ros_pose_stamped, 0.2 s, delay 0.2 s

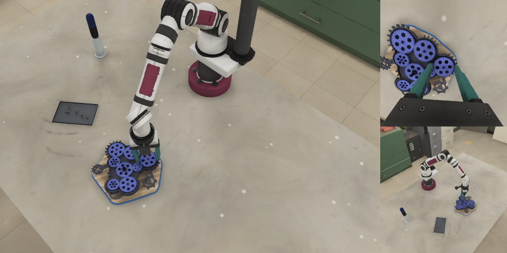R 425 104 54, -3 -4 -100, -78 63 0, 55. Camera 731 574 1024, -42 -39 -82, -68 73 0
pose: {position: {x: 0.4253, y: 0.1036, z: 0.0539}, orientation: {x: 0.429, y: -0.903, z: 0.012, w: 0.024}}
gripper: {position: 0.0550}

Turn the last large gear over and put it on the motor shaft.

pose: {position: {x: 0.4253, y: 0.1036, z: 0.0509}, orientation: {x: 0.429, y: -0.903, z: 0.012, w: 0.024}}
gripper: {position: 0.0513}
